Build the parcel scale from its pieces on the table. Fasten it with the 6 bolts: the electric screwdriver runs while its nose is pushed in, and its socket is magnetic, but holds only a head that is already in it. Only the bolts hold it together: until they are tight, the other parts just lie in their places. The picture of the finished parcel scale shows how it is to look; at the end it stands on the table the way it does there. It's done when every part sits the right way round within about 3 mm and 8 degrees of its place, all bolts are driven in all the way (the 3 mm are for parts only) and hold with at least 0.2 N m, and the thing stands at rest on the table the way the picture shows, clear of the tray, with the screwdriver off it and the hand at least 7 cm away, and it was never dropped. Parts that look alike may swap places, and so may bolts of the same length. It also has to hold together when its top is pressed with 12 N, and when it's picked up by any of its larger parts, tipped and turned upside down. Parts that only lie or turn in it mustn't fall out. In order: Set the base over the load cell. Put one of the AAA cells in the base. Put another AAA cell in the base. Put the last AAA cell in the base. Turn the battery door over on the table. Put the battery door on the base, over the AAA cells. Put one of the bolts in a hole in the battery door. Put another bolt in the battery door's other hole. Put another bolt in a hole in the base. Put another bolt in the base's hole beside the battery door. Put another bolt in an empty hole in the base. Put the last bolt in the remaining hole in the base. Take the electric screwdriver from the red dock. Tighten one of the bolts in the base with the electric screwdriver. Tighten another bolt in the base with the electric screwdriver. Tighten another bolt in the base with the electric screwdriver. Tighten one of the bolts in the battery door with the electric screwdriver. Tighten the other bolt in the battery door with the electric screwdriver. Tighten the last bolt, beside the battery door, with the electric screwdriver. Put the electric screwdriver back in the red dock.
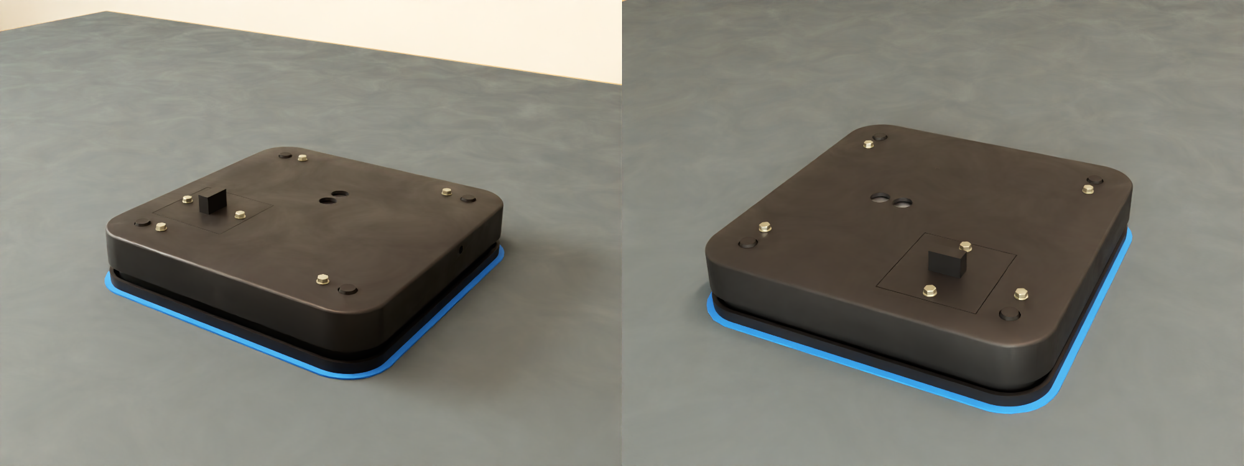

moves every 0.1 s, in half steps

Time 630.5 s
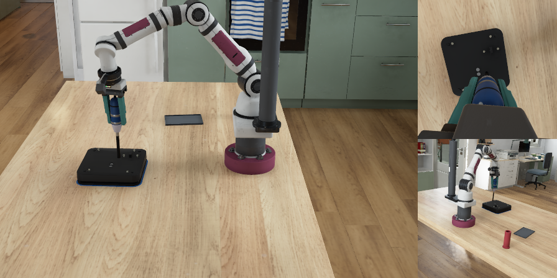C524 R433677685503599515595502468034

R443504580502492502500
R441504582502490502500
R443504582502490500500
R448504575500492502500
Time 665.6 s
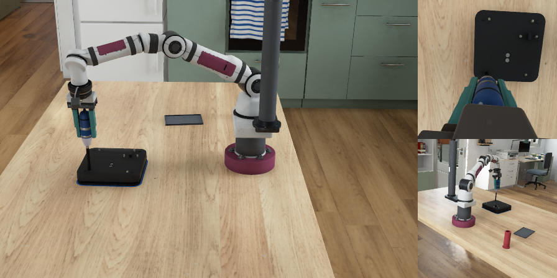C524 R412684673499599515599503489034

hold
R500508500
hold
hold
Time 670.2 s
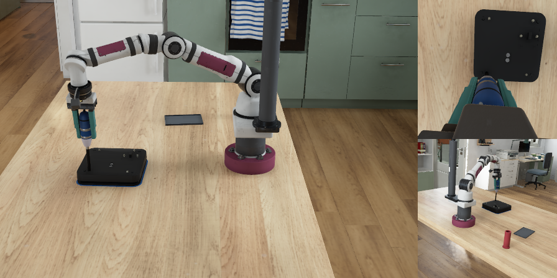C524 R412684673499599515599503489034

hold
hold
hold
hold
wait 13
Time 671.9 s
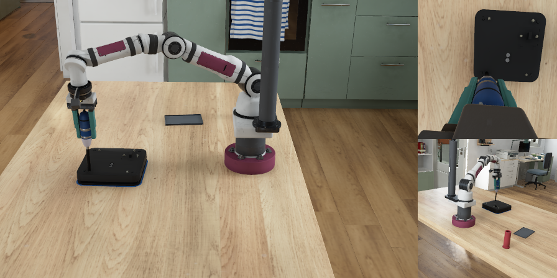C524 R412684673499599515599503489034

hold
hold
hold
hold
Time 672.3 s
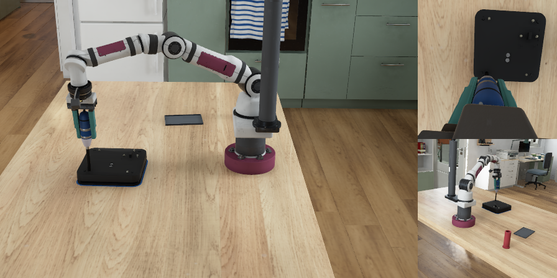C524 R412684673499599515599503489034

hold
hold
hold
hold
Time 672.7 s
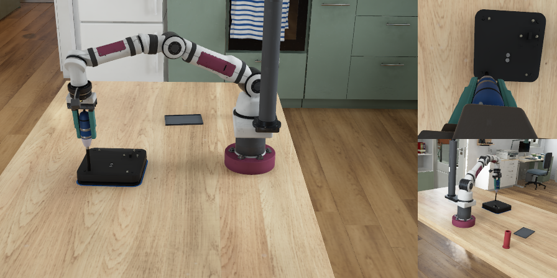C524 R412684673499599515599503489034

hold
hold
hold
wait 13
R500506500
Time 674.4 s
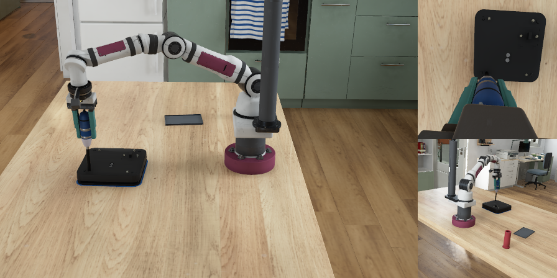C524 R412684673499599515599503489034

hold
R500502500
R500498500
R500494500
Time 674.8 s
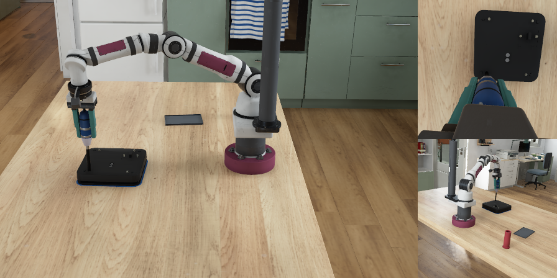C524 R412683673499599515599503489034

R500486500
R502478502
R505468507500498500500
R513470515500494500500
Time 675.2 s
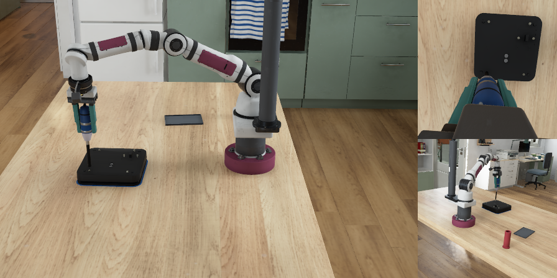C524 R412679674499599515599503490034

R525474529500490500500
R536480544502484498500
R547488559502480498500
R556496566502476498500
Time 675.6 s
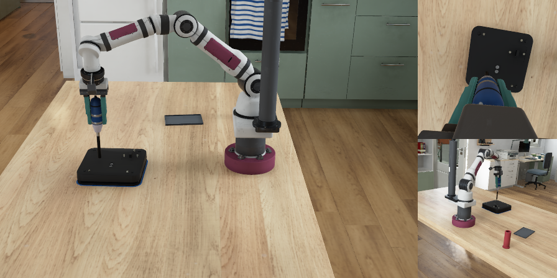C524 R420676684496599515600504502033

R561502572500476498500
R561506572500476498500
R555506562498480498500
R543508550500484498500
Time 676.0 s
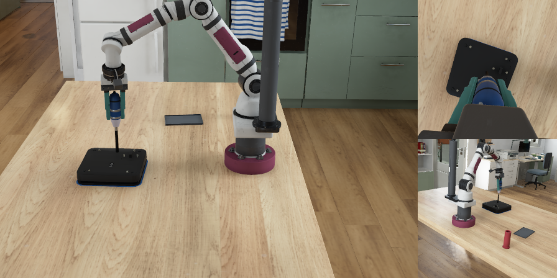C524 R431678697494599513598504517033

R529506537500490498500
R518502524500494498500
R508500510
R504500503500498500500
